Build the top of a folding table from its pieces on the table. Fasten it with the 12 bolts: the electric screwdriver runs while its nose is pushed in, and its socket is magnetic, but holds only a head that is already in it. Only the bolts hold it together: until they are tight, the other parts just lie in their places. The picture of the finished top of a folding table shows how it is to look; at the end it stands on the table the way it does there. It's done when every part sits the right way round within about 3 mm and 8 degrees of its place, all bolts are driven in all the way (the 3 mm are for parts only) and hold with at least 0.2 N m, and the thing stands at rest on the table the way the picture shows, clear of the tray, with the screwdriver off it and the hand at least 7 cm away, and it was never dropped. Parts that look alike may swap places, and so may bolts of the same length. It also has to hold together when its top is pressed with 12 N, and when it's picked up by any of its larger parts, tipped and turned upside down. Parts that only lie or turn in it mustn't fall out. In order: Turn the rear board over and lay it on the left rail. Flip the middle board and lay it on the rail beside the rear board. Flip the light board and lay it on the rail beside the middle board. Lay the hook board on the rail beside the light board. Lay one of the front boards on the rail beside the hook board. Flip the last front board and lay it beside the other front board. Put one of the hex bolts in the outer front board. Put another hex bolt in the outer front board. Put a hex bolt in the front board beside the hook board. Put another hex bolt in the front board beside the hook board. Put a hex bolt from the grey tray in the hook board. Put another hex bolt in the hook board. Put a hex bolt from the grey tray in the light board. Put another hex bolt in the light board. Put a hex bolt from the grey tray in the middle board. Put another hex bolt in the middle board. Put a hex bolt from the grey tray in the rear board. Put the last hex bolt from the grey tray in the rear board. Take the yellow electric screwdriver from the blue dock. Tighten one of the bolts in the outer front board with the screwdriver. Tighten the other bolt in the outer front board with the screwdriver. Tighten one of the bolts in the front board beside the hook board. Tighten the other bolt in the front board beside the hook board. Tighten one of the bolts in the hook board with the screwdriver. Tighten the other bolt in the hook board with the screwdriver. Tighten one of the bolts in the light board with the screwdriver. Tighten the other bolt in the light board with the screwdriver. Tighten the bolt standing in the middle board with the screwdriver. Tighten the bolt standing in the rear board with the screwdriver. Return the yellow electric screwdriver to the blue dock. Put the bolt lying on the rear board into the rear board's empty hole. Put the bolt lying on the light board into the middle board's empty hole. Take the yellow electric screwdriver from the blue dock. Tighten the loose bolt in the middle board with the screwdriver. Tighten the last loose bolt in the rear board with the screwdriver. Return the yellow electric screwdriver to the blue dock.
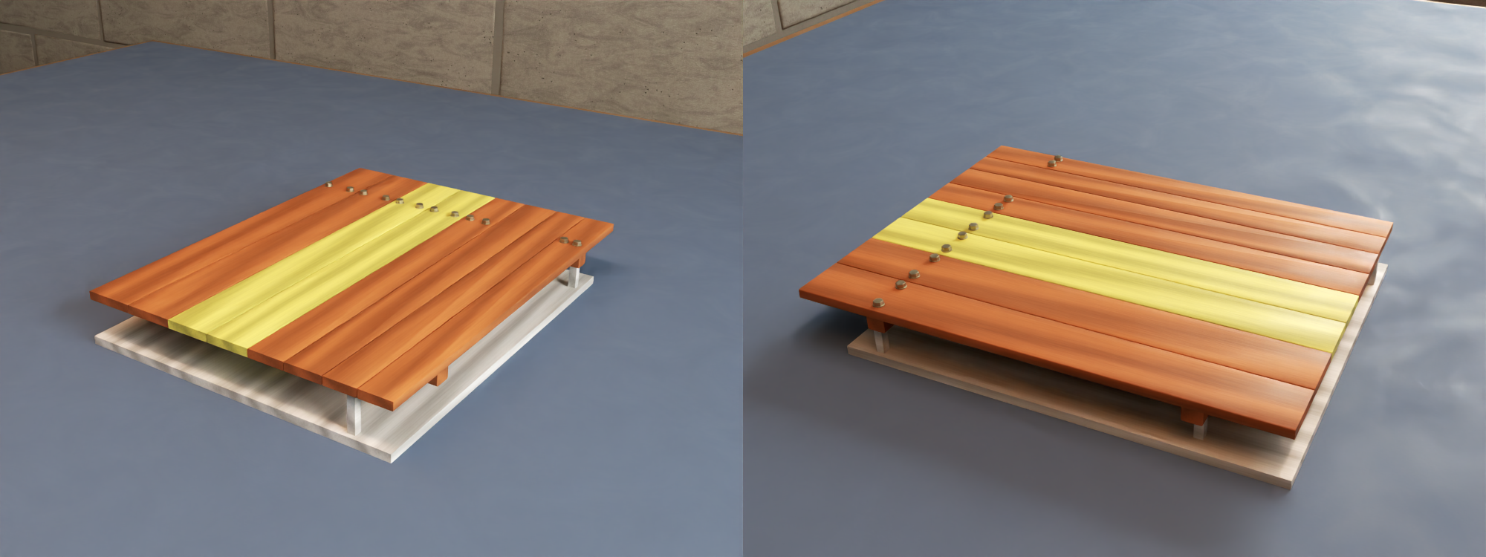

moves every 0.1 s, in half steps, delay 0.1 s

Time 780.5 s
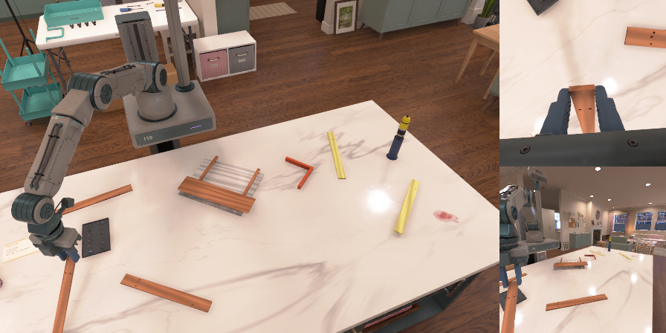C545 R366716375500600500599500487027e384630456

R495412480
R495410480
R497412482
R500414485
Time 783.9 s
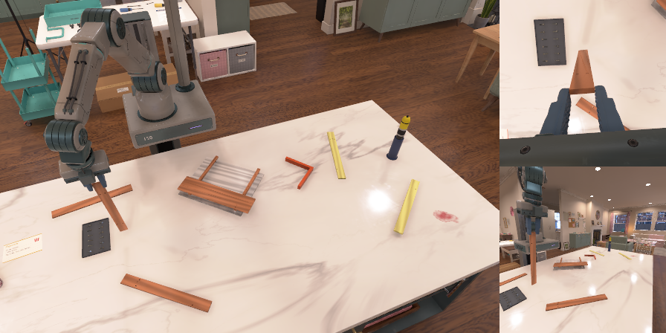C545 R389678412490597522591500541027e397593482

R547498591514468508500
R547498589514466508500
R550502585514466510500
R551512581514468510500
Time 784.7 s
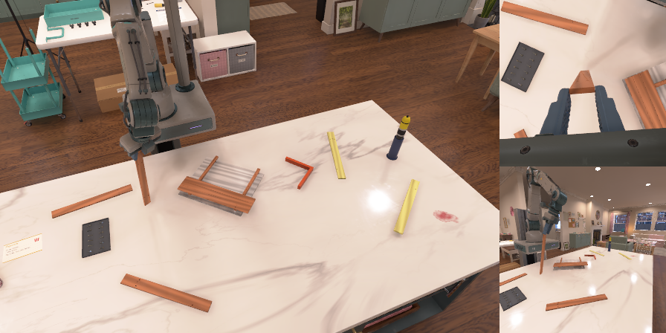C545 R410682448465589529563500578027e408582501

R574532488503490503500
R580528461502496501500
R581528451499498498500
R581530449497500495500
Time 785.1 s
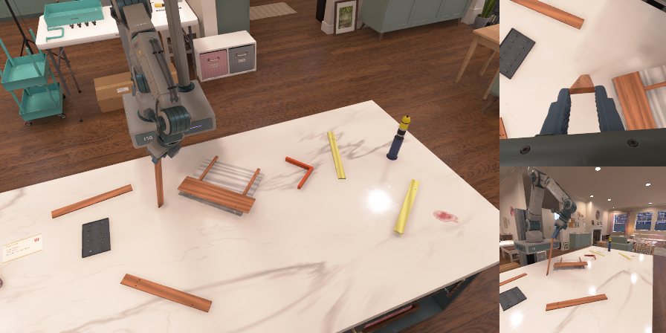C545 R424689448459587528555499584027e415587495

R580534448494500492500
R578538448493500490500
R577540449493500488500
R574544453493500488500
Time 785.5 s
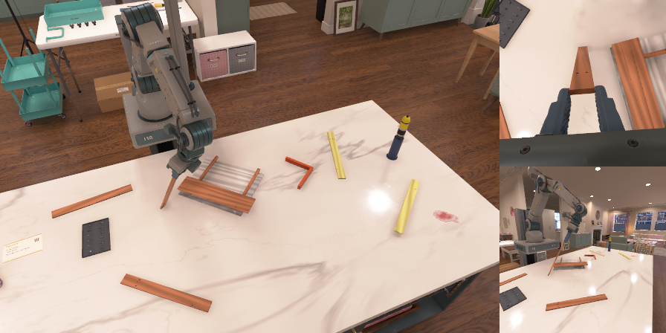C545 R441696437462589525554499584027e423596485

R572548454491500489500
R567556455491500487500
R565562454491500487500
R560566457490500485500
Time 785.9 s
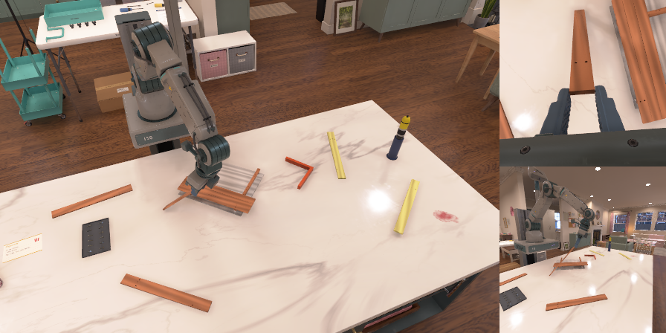C545 R456706427470593520554499584027e430606477

R559570461490500485500
R552576465490500485500
R547582468490500485500
R540586470488500484500
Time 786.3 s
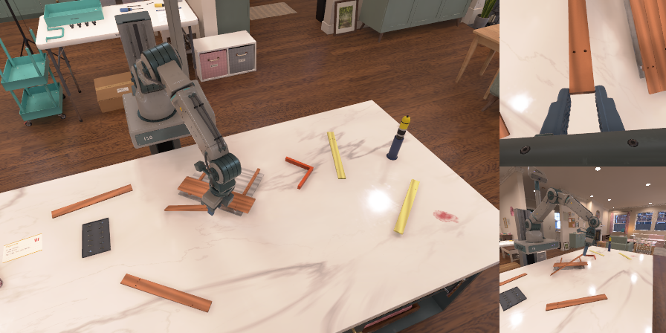C545 R468721419479597515554499584027e435618470

R534588475488500484500
R529592479490500485500
R524592482489500487500
R518580487491500489500
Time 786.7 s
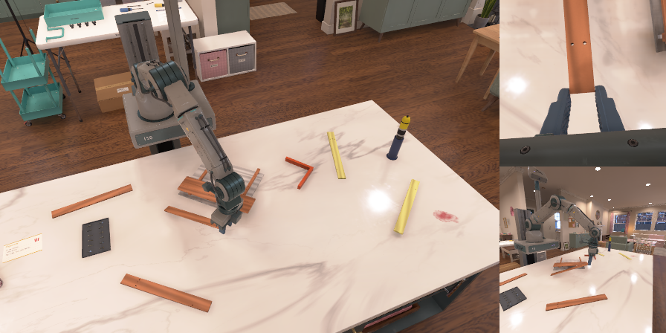C545 R476739414490599508554499584027e438629465

R513560491493500490500
R508544494496500493500
R503534497497500495500
R502532499497500495500
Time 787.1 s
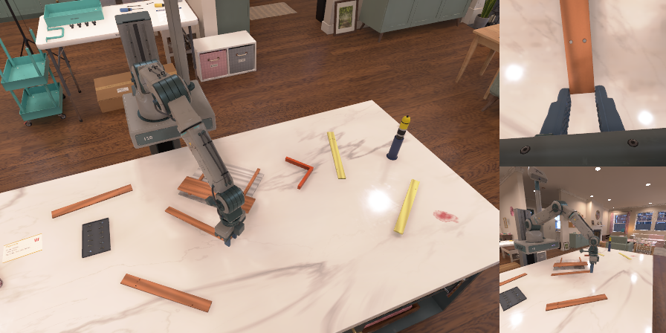C545 R479753412496600503554500584027e439637462

R503530497497500495500
R502530499497500495500
R502528499497500497500
R502516501
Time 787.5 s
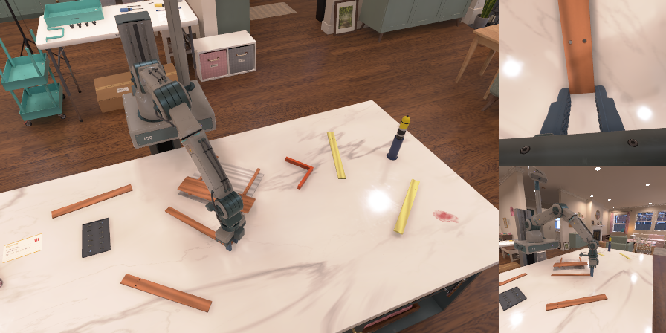C545 R480760412500600501554499584027e439641461

R500506500
hold
hold
hold
hold
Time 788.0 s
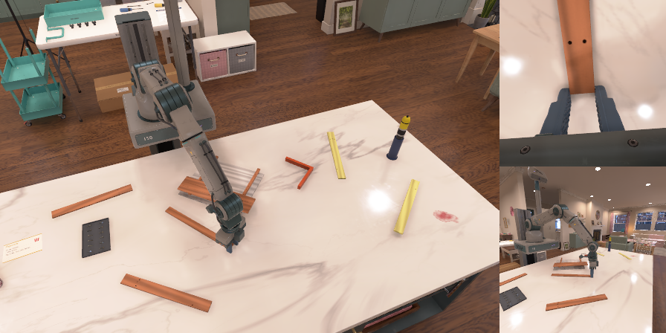C545 R480762411500600500554500584027e440643461

hold
R500500500500500500515
R500500500500500500508
R500500500500500500497
hold
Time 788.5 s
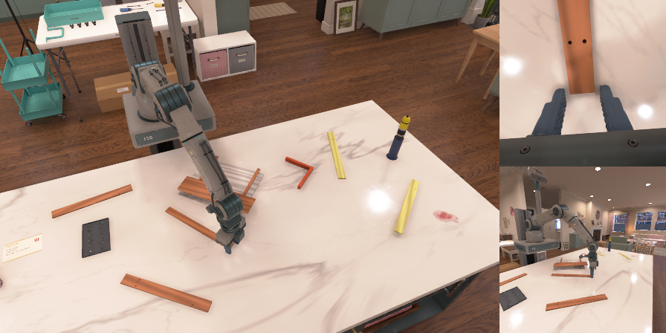C545 R480762411500600500554500584035e440643461

R500494500500500500505
R500484500
R495474503500500500507
R482468511
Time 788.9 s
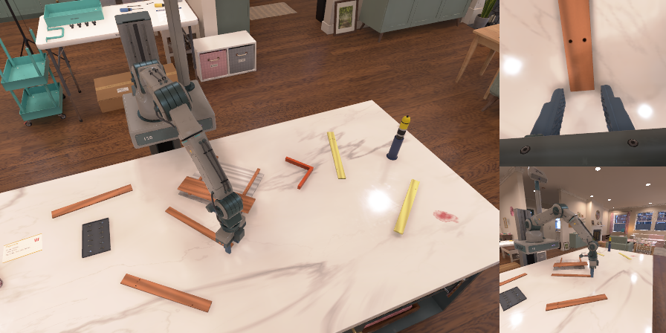C545 R480760411500600500554500584047e439642461

R464470523
R444482536
R433492545
R433496545
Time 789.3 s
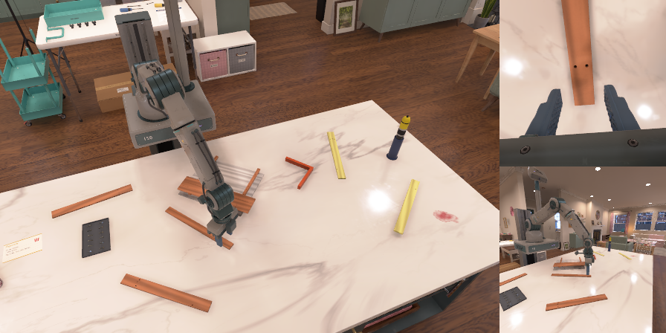C545 R471755417500600500554500584047e435632462

R443496540
R458496531
R472496519
R487498509
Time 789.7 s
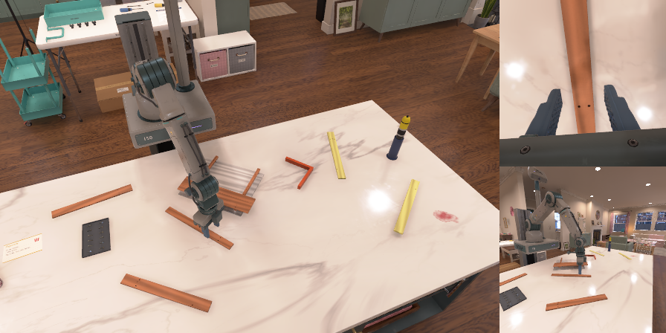C545 R461754425500600500554500584047e430624464

hold
hold
hold
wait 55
R500502500500500500497
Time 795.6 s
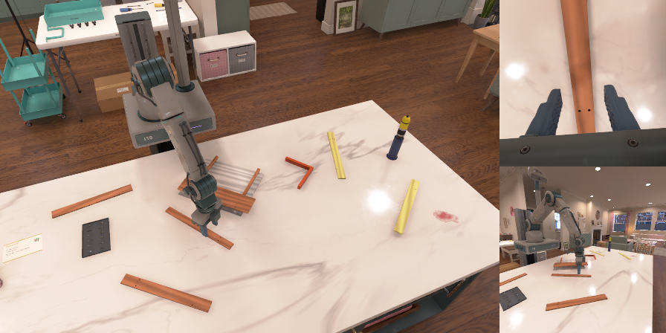C545 R460754425500600500554500584047e429623464

R496512499500500500496
R494524500
R494528500500500500497
R498526499
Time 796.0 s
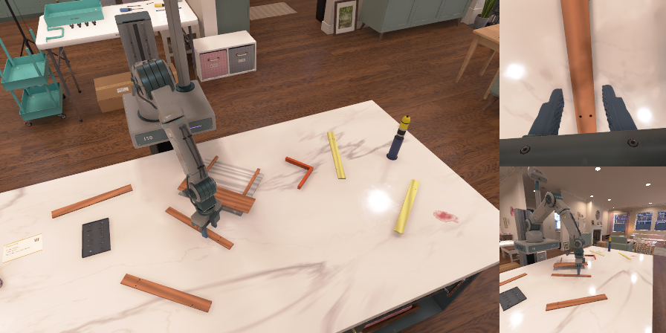C545 R459757425500600500554500584040e430625463

R498522499500500500497
R498518499
hold
R500504500
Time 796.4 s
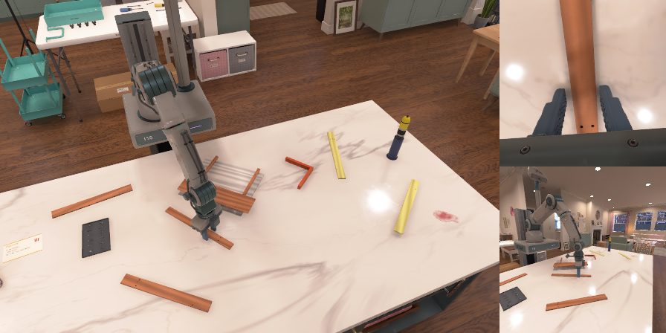C545 R459762425500600500554500584037e430628462

hold
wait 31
R500500500500500500496
hold
R500500500500500500496
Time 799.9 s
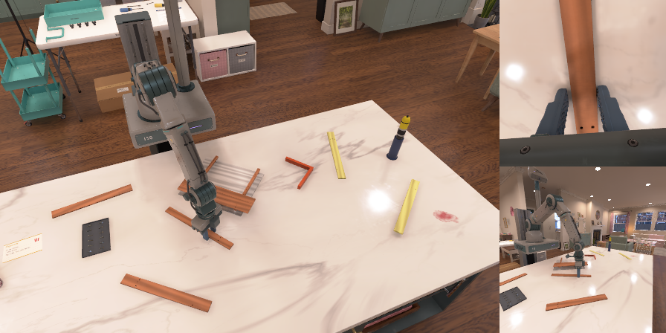C545 R459762425500600500554500584033e430629462

hold
R500500500500500500496
hold
R500498500500500500496
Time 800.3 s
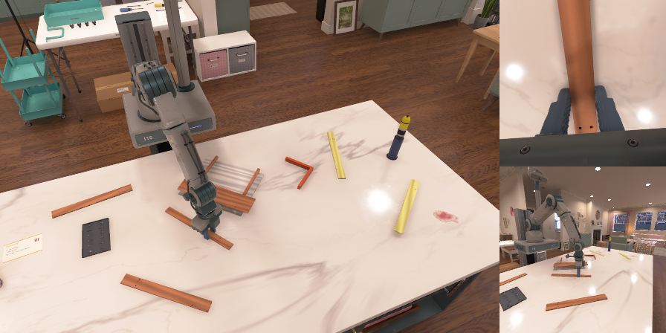C545 R459762425500600500554500584027e430629462

hold
R500500500500500500496
R500500500500500500505
R500500500
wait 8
R500496500
R498482499
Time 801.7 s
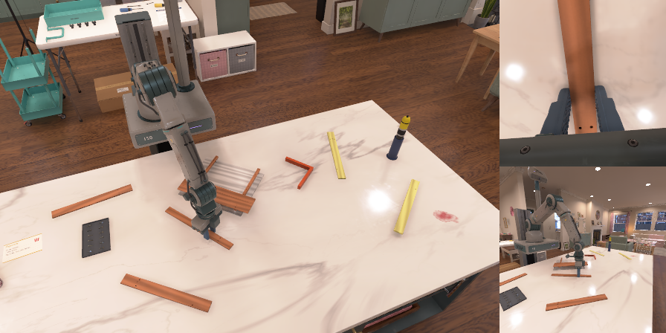C545 R459762425500600500554500584026e430629462

R499462502
R502442509
R509434519498498501500
R523444544495494503500
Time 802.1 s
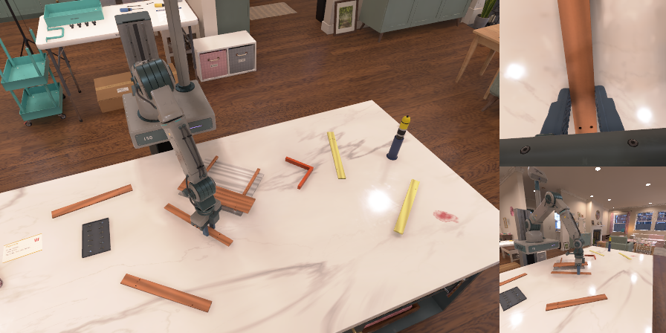C545 R459755426500600500554500584026e429623464

R534462570492492506500
R539478588491492508500
R541486597491490508500
R541492597490490507500
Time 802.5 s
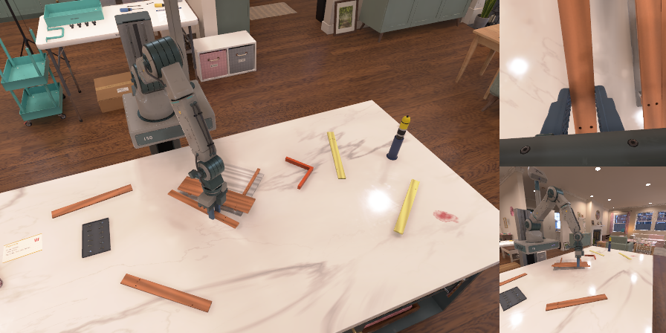C545 R465746438497600495550506586026e437612476

R543494596488490507500
R546496594490490507500
R542500591490490507500
R537508580490492505500
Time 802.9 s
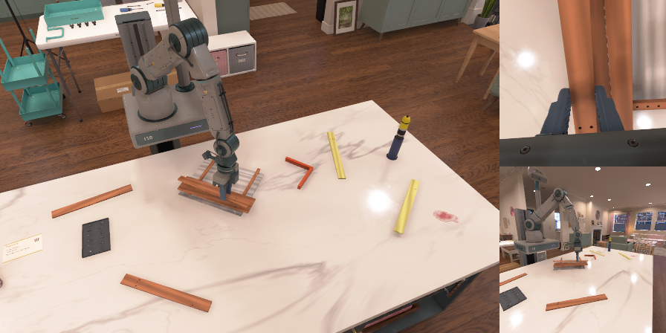C545 R474745459493599487543515589026e453607494

R530516563493492504500
R517528536
R506532516498498501500
R501520502
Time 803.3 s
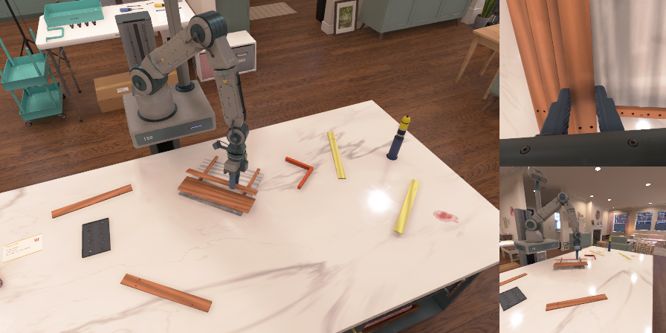C545 R480748472491598481538521590026e465609508

R501506502
hold
R498500499
hold
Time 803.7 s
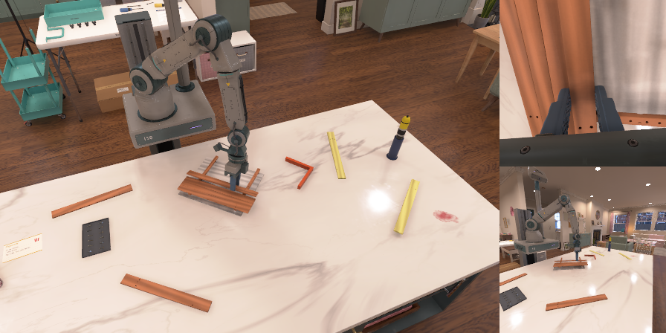C545 R480751472491598480538522590026e468611509

hold
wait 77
R499504502
R501510502501500498500
R501512504499500498500
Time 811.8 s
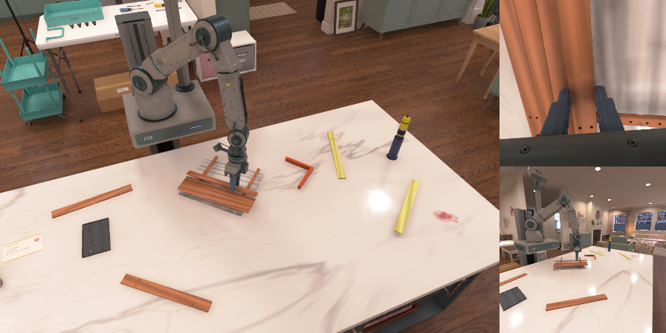C545 R480751473491598480538522590026e468611509

hold
hold
hold
hold
hold
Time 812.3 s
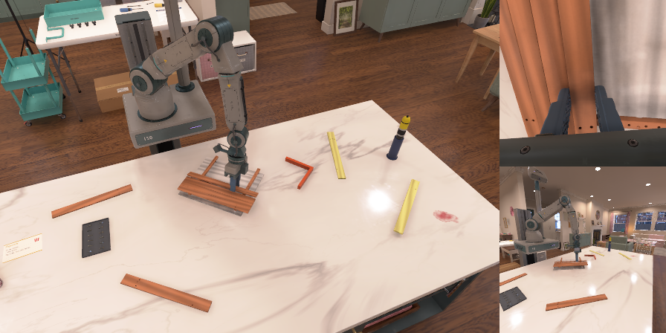C545 R480752473492598480538522590026e469612510

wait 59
R501498498
R501498498499500502500
hold
hold
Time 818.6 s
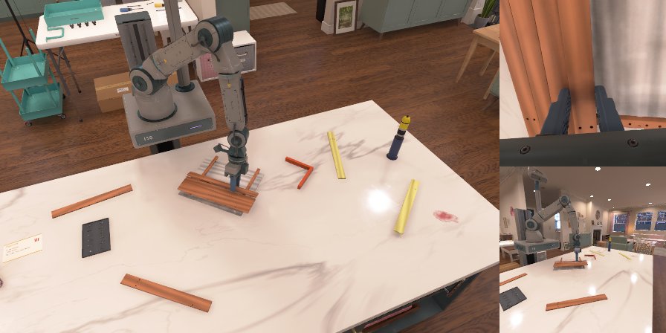C545 R480752473491597479538523590026e469612510

hold
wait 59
R498502499
hold
R500504500
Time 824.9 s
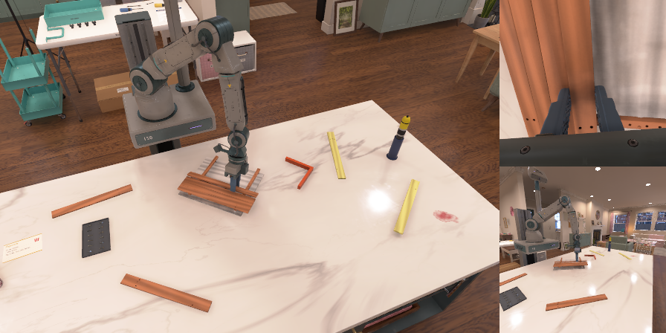C545 R480753473491597479538523590026e469613510

hold
R500502500500500500515
R500500500500500500509
hold
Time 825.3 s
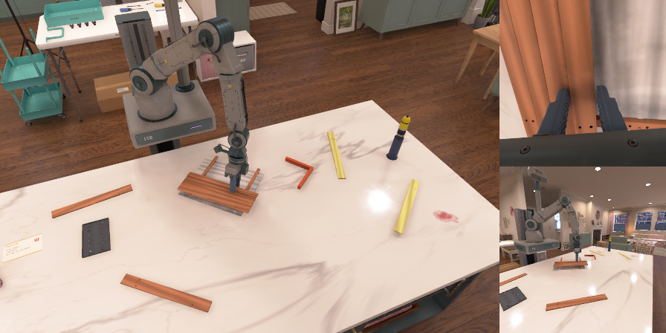C545 R480753473491597479538523590042e470613510

hold
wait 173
R500492500
R500480500
R498464499
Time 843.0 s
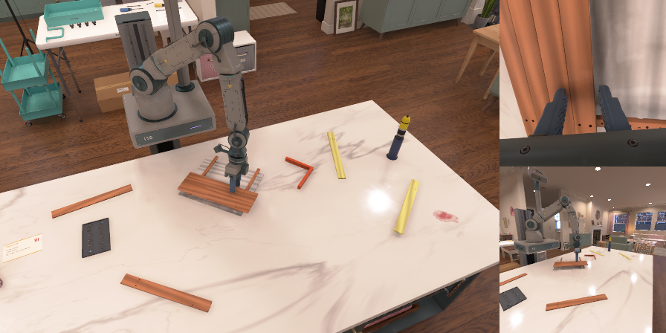C545 R480752473491597479538523590035e469613510

R498454499
R500458500
R500468500
R500484500
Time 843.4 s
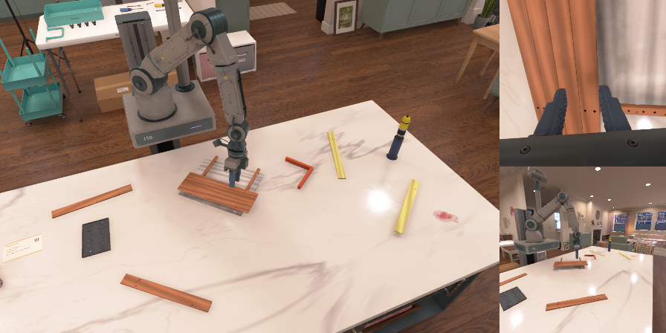C545 R480744473491597479538523590035e464606511

R500494500
hold
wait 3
B500500499
R497500497 B499500495
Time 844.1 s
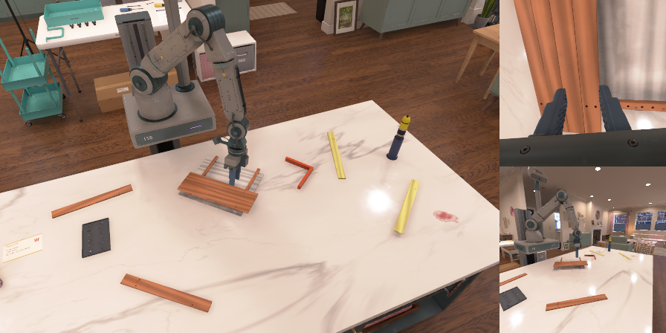C545 R480742473491597479538523590035e463604511

R492500491500502500500 B498500487
R485500485500506500500 B497500479
R479500480500508500500 B495500471
R476500479500506500500 B494500465
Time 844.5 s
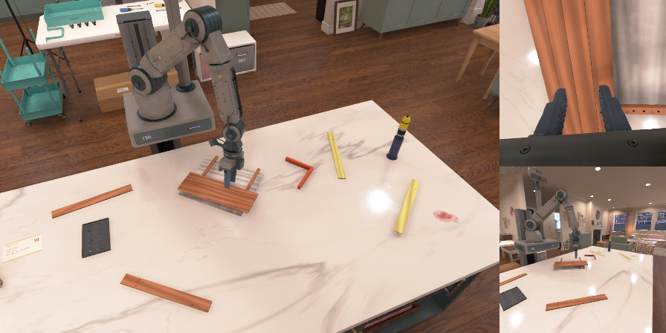C545 R475742468489597480544523587035e461604509

R477498482500506500500 B493500458
R479498483500506500500 B493500453
R480500484500506500500 B491500447
R480500487500506500500 B490501441
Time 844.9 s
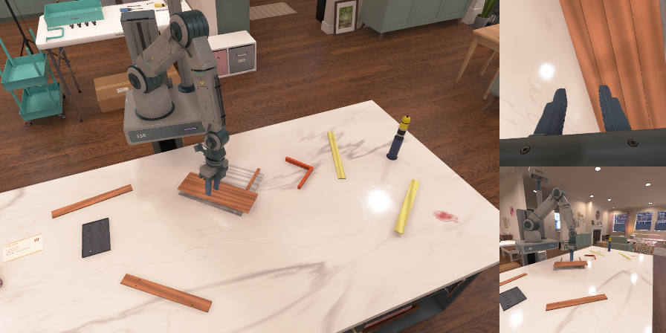C545 R457742458486597482558523579035e452604501

R477500490500506500500 B489501435
R479500489500506500500 B489501431
R480500490 B488501427
R484500495500504500500 B488501423
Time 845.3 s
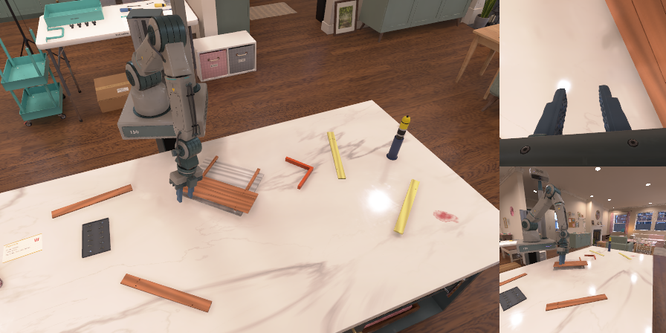C545 R431742450482597486574523563035e437604494

R484500498 B487501419
R485500496500504500500 B486501417
R485500497 B486501415
R489498499498502501500 B486501413
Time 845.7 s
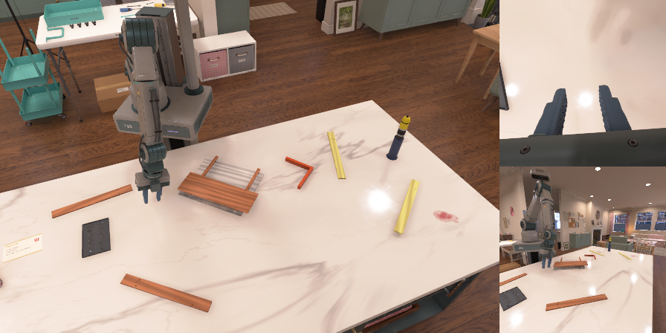C545 R401742450479597491588523542035e418604489

R491500499500502500500 B486501411
R494500501500502500500 B485502411
B486502411
B486502413
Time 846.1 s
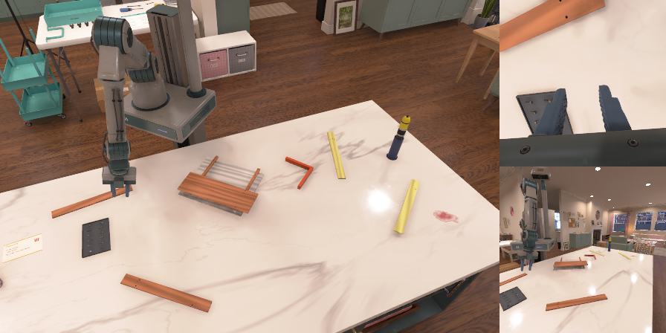C545 R370742457477597497596523517035e397604491

R503500498 B486502415
R506500498 B486501417
R509498498500498500500 B487501420
R508500497 B487501423
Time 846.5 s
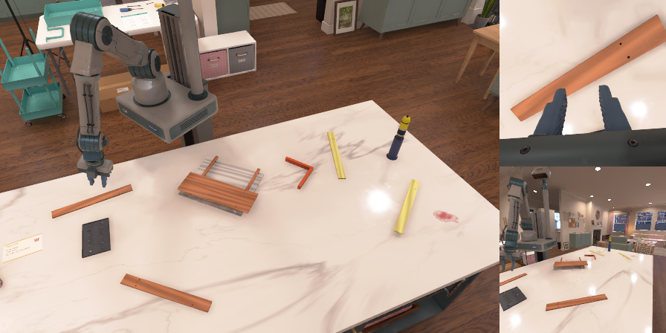C545 R346742471477597502597523493035e380604498

R510500495500498500500 B488501425
R509500495500498500500 B489501430
R511500491500496500500 B490501435
R514500490500496500500 B490501440
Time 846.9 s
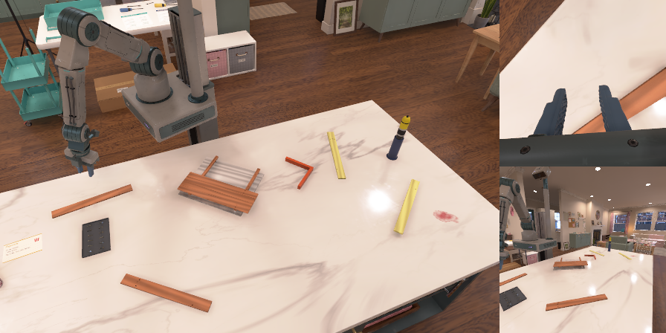C545 R329742487478597507594523474035e367604507

R518498489500494500500 B491501445
R518498487500494500500 B492501451
R518500484500494500500 B493501458
R519500482500494500500 B494501465
